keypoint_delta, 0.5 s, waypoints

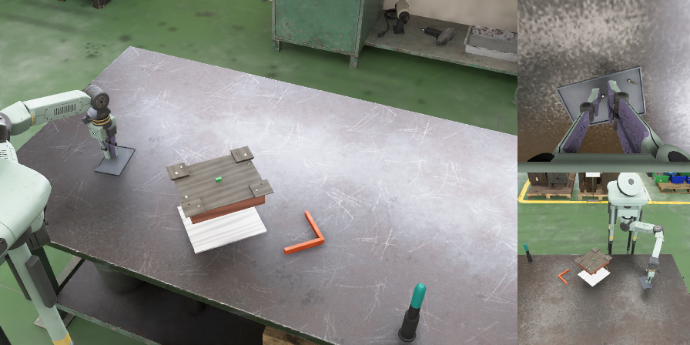R -559 1418 1605, 0 100 0, 49 0 87, 11. Base. Camera 1448, -1 69 73, 100 1 0

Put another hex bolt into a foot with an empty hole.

R500511499500499501500499501 B500500500
